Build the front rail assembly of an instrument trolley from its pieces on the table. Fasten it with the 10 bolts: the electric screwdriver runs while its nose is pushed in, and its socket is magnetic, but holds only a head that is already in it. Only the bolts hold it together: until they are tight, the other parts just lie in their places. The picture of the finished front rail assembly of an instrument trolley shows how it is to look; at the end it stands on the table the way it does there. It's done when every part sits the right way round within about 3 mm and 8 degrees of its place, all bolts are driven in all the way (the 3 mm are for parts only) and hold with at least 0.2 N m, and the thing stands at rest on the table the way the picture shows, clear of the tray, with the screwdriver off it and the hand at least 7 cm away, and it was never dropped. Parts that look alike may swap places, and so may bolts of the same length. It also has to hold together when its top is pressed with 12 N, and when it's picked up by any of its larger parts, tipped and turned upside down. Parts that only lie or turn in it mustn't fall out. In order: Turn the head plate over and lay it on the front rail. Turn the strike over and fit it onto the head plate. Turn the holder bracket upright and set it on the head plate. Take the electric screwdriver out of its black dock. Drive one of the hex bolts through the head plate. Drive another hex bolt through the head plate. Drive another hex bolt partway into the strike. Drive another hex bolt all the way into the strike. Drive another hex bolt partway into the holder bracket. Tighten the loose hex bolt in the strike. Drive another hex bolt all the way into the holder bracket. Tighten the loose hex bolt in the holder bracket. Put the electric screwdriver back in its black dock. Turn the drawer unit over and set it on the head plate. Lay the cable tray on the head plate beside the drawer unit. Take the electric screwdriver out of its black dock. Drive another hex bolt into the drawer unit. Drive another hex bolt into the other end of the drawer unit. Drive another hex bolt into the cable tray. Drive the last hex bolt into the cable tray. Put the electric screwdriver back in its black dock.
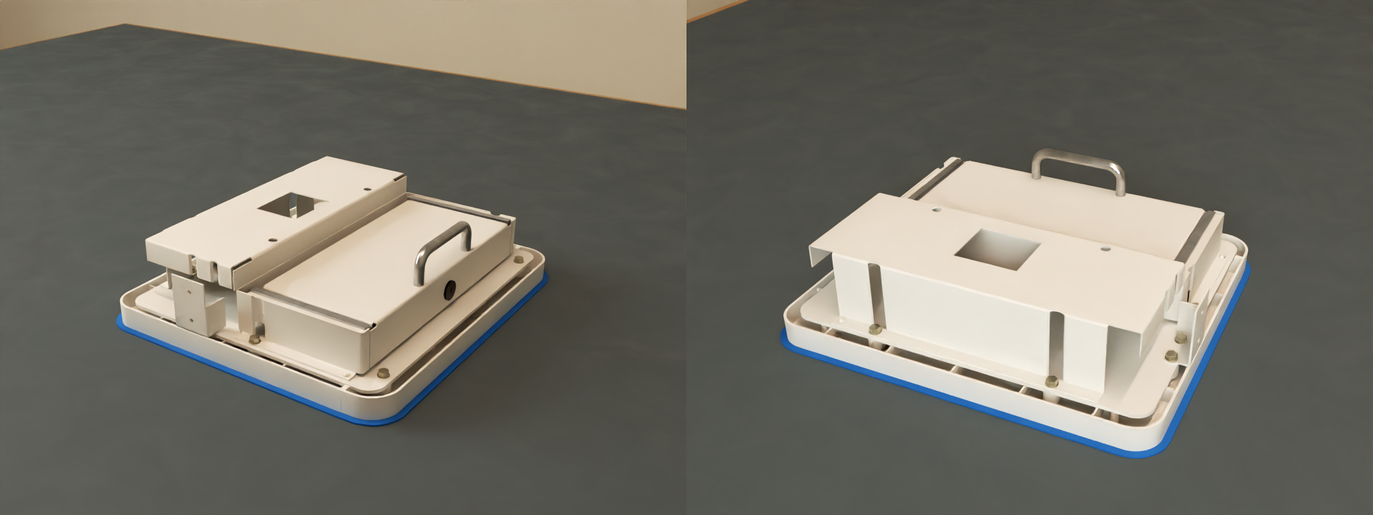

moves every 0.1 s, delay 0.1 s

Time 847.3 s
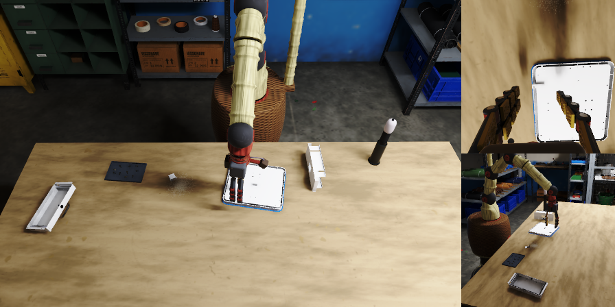C548 R509758441498600500518501598070e518629529

R499505502
R499509502500500500478
R498511502
R499511502499499500471
R499513502
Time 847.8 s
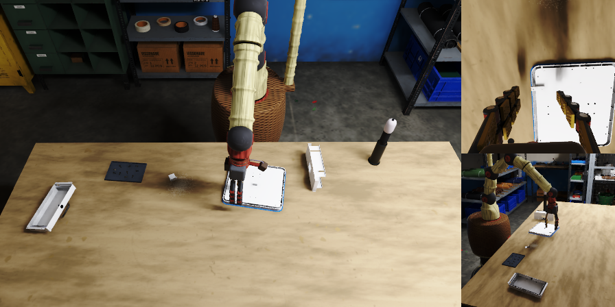C548 R509763442498600500517501599070e517631527

R499514502
R500514501
R500510501
R500504501
hold
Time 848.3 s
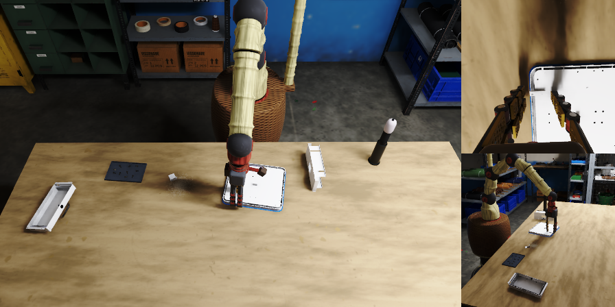C548 R509769442498600499516501599045e517633525

hold
hold
hold
R500500501
R500501501
R500502501
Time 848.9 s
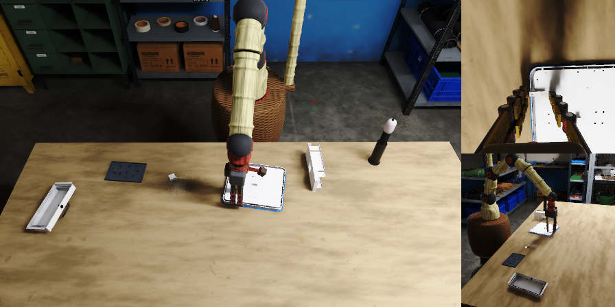C548 R509770442498600499516501599041e517634525

R500501500
R499501500
R500498501
hold
hold
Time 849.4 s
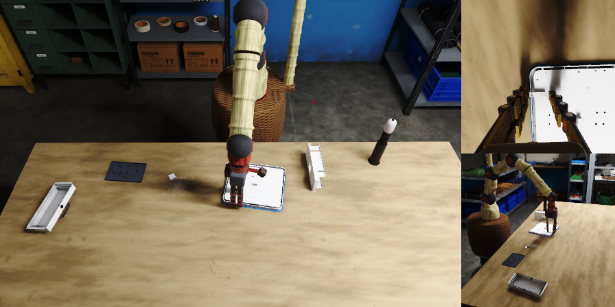C548 R509770442498600499516501599041e517634524

R499499501
hold
hold
R500499501500500500460
hold
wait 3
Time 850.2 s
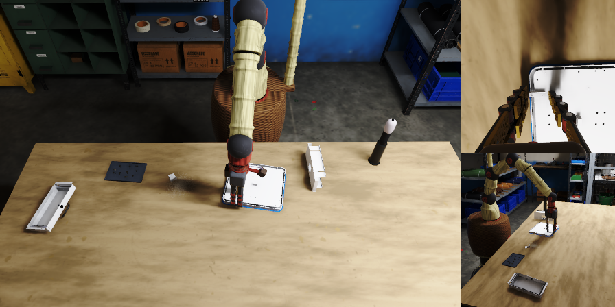C548 R509770442498600500516501599038e517634524

hold
R499498501
hold
hold
hold
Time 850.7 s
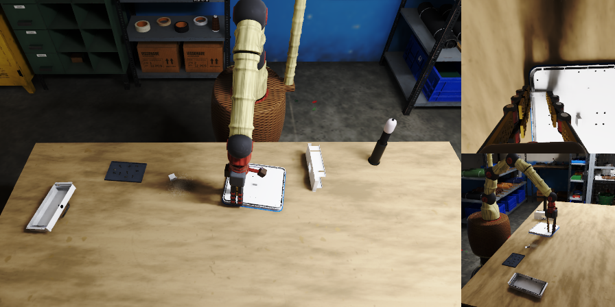C548 R509770442498600499516501599030e517634524

hold
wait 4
R500495501500497500500
R501490501500493500500
R504489501500486500500
R508493503500477499500
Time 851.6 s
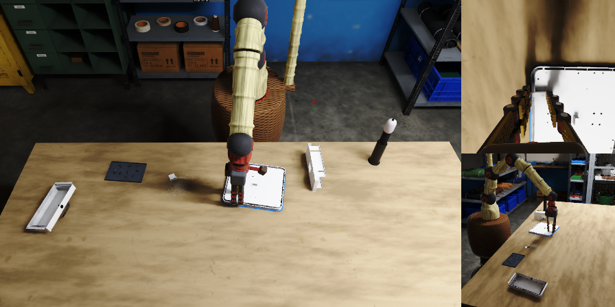C548 R509768442498600499509501600030e517633525

R510498503500471500500
R510499503500469500500
R510498503501469500500
R510497503501469499500
R510498503500468499500
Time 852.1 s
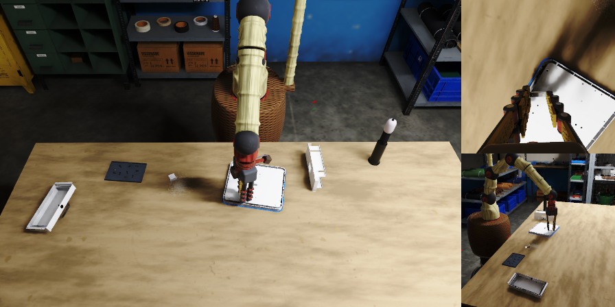C548 R515767443499600499456500590030e519632526

R510498503500468500500
R509498503500469500500
R509498502500469500500
R509499502500469500500
R509499503500471500500
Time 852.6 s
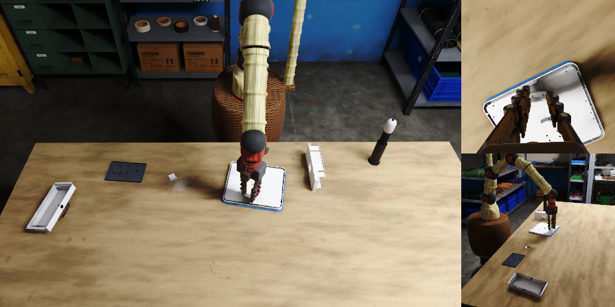C548 R521767445499600499411500545030e522632527

R507498503500476499500
R505498502500482499500
R503498502500489500500
hold
hold
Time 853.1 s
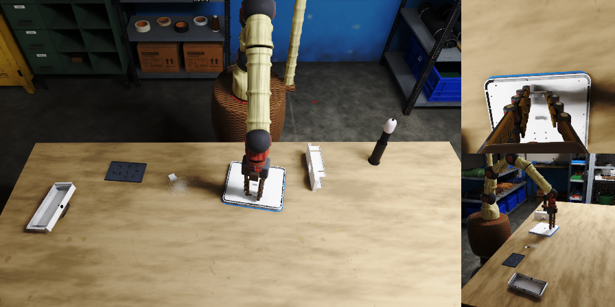C548 R524767446500600500402500518030e523631527

hold
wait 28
R499500501499499500500
R499502501499498500500
R499503502499498499500
R499503502499498499500
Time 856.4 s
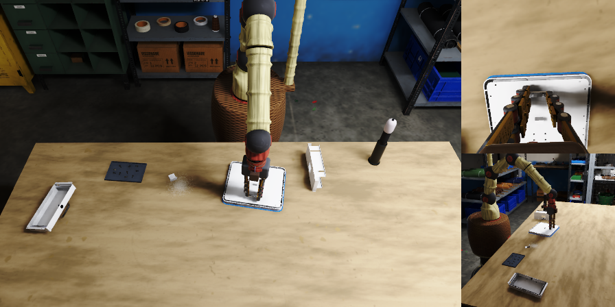C548 R524768446500600499401500516030e523631527

R499502502
R499501501
R499502501
R499502501
R499502501
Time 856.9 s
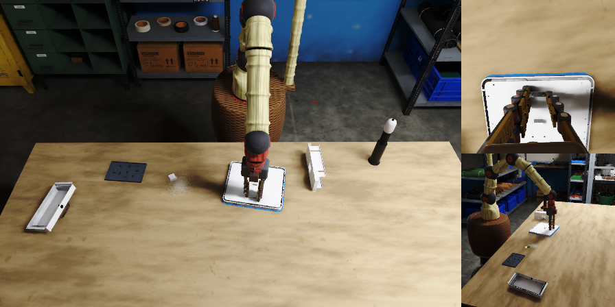C548 R524770446500600498401501515030e523632527

R499501501
R499498501
hold
hold
hold
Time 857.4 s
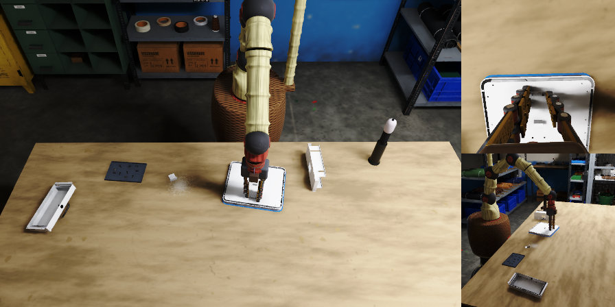C548 R524771446500600498401501515030e523632527

hold
hold
R500499501
hold
hold
hold
hold
hold
hold
hold
hold
hold
hold
hold
hold
hold
hold
hold
hold
hold
hold
hold
hold
hold
hold
hold
hold
hold
hold
hold
hold
R500499501500499500500
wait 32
R500499501500499500514
R500499501500499500511
hold
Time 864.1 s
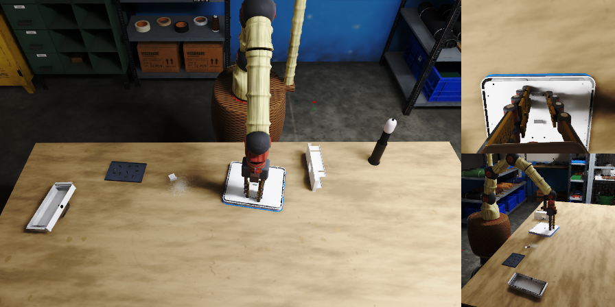C548 R524771446500600498401500513030e523632527

R499499501
hold
hold
hold
hold
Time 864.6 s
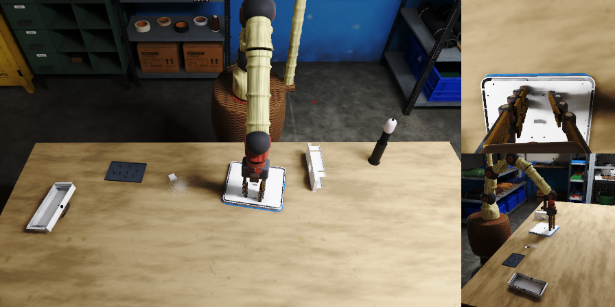C548 R524771446500600498401500513041e523632527

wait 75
R498494501499501500504
R496484502
R489479504500500500514
R477484509500500500500
R468491512500501500525
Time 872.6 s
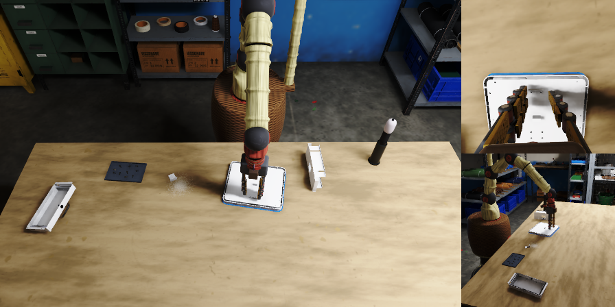C548 R522766447500600498401500514042e522630530

R465493513500502500500
R465492513500502500520
R465491513
R462491514501501500517
R458491516501502500500
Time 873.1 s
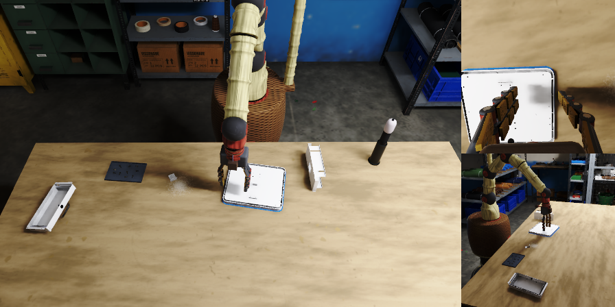C548 R504762453501600497401501516080e515626535

R454491518500502501512
R453491519500502501500
R452491519501502501505
R451491517501502501500
R451491517500503501500
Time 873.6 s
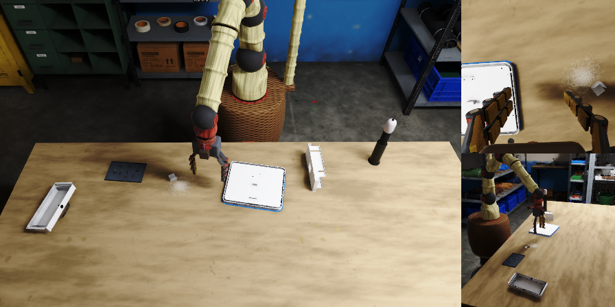C548 R480758462501600498402502520100e506624541

R451491517
R453490517501502501500
R456491516501502501500
R462493514
R471494511500501501500
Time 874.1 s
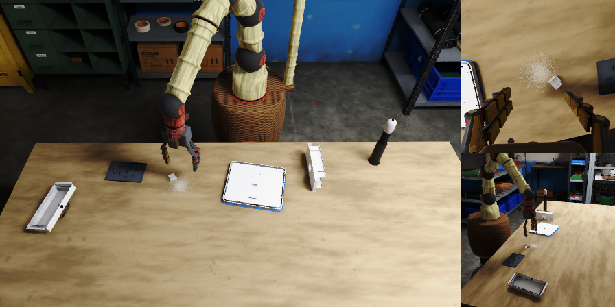C548 R455754470501600498403502524100e497624545

R482496507
R493497503
R500498501
hold
hold
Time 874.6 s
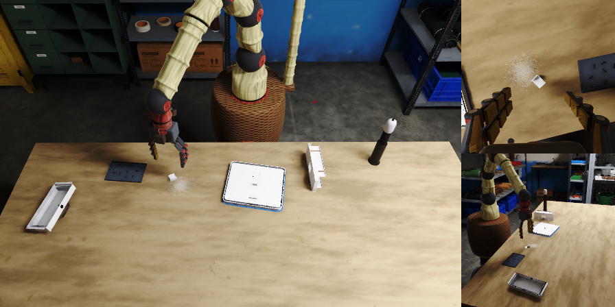C548 R446752473501600498403501524100e493624546

hold
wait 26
R500499501500499500496
R499500502498495500500
R497503502496489499489
R495506503494482498500
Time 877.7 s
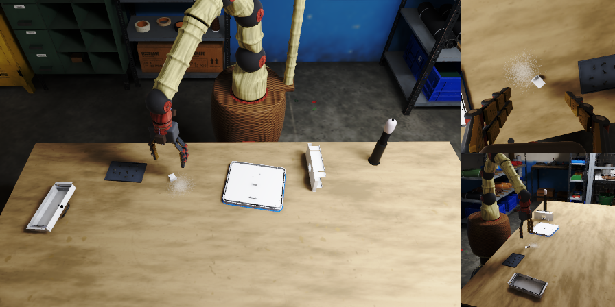C548 R445753473501600498402501521099e493624546

R494508503492478498488
R493509503491475499500
R492509504490474500489
R493508503490476500500
R494506502491479501494
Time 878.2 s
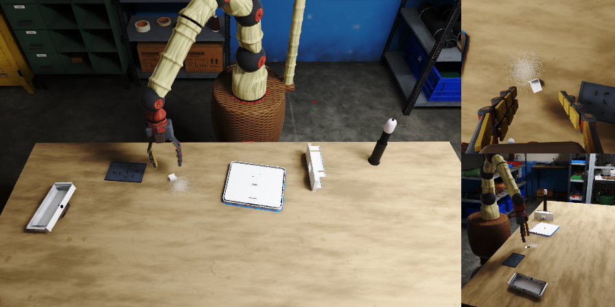C548 R442758474508599485402505480076e489626548

R496504502493483501500
R498503502495488501500
R499501502
hold
hold
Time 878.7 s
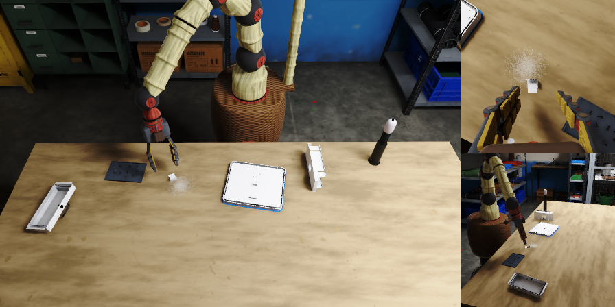C548 R439761475512597477411500455070e486627550

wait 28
R501498501500500500488
R501500500
R501503500500499500476
R501505500
R501505500500500500472
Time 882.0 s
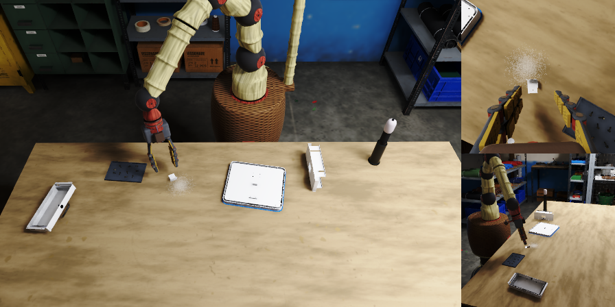C548 R439762475512597477411501454058e486628549

R502504499500500500500
R502504499500499500479
R501504499
R501505500500500500486
R502507499
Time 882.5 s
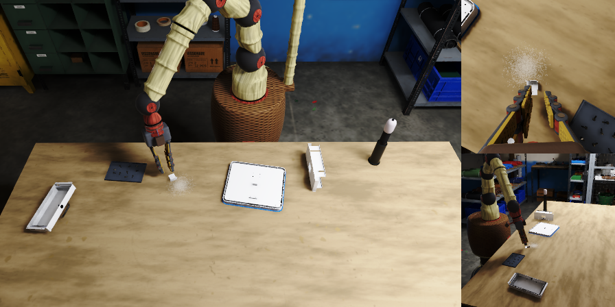C548 R440766474513597478411501454022e485630548

R503509498
R503511498
R502511498
R501507499
hold
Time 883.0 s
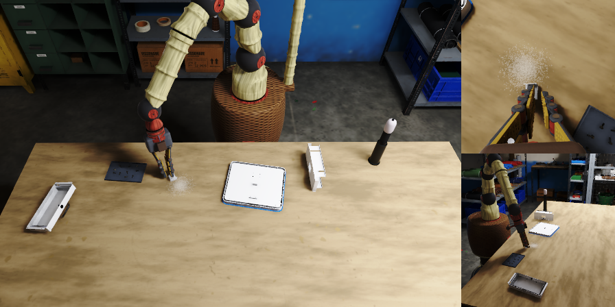C548 R440772473513597478411501454012e483632545

hold
hold
hold
R501499501
R501500501
R502501501
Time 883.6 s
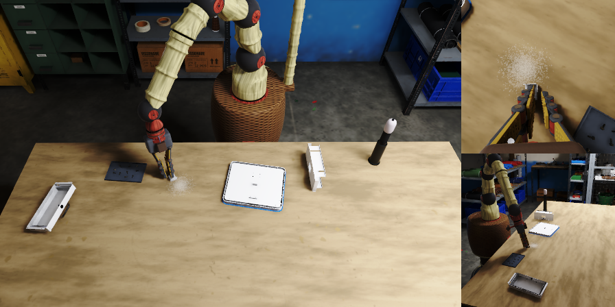C548 R440772473513597478411501454012e483633544

R502502501
R501502501
R501502501
R501498501
hold
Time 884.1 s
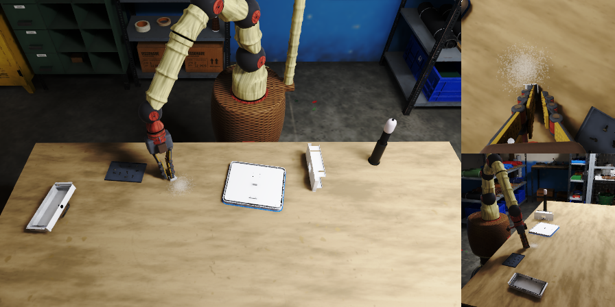C548 R441773473513597478411501454012e482633544

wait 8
R500498500500500500488
hold
hold
hold
hold
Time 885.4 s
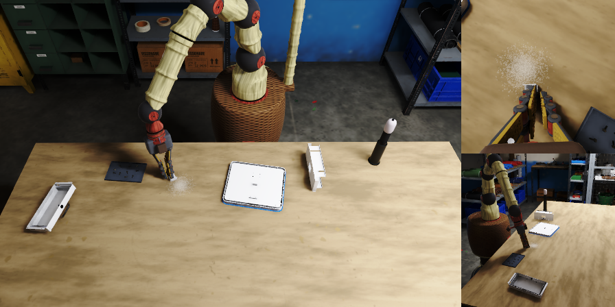C548 R441773472513597478411501454004e482633544

hold
hold
hold
hold
hold
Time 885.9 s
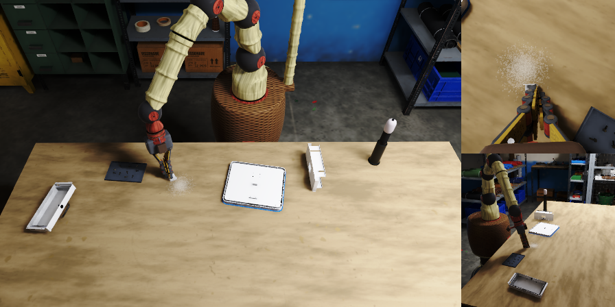C548 R441773472513597478411501454000e482633544

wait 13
R501491502500499501500
R501481502501498503500
R501474504504495511500
R502473506508490521500
R503478508511487526500
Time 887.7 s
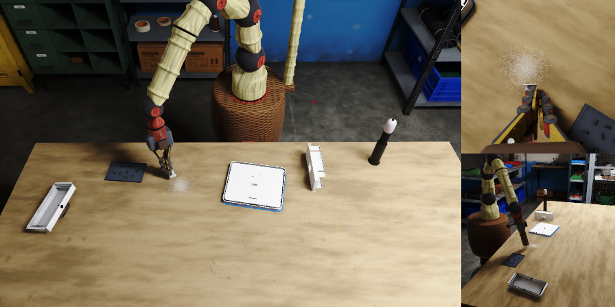C548 R440768473507598480413496451000e487629546

R503484507512487527500
R503491506514487527500e528503497
R502494506516486528500
R503496507518487529500
R503495506519488528500
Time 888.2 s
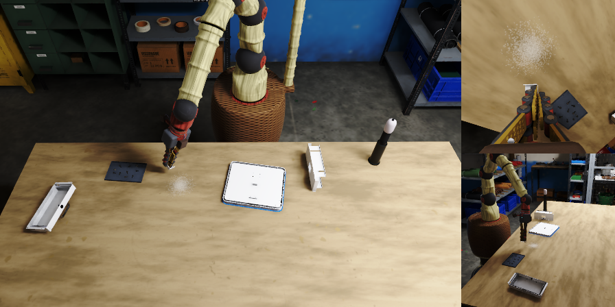C548 R441761477462593499436473428000e502627547

R503499507520488527500
R502502508522489527500
R502502508523491527500
R502502508524492526500
R502505507523493524500
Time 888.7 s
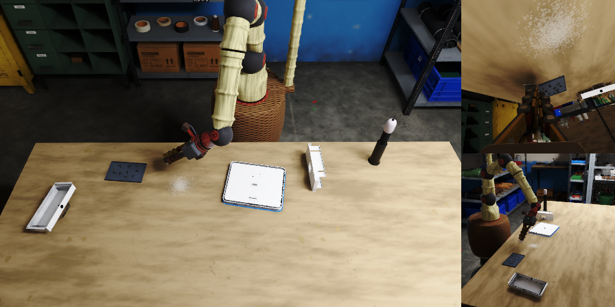C548 R441760481422560516466480408000e510637533

R501512506520495520500e507546460
R501518505514498515500
R500520504507499508500
R499515502
R500508502
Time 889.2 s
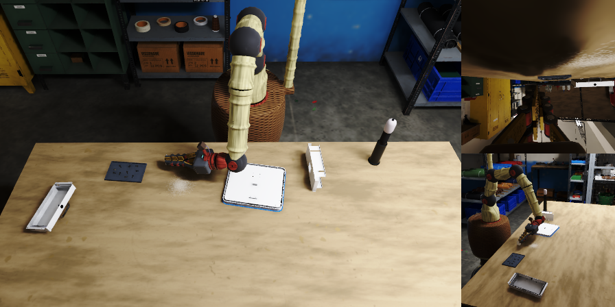C548 R442768483407527523476500403000e513658515

R500502501
hold
hold
R500499501
R500500501
R500502502
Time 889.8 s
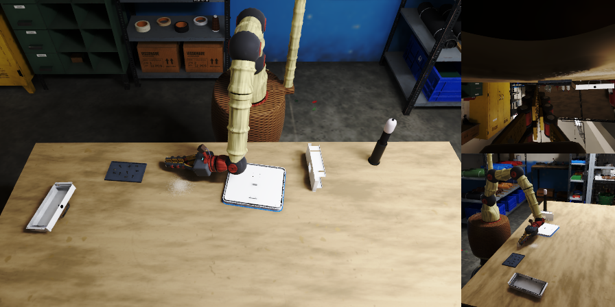C548 R442769483407528523476500403000e513658515

R500502501
R500502501
R500502501
R500503501
R500503501
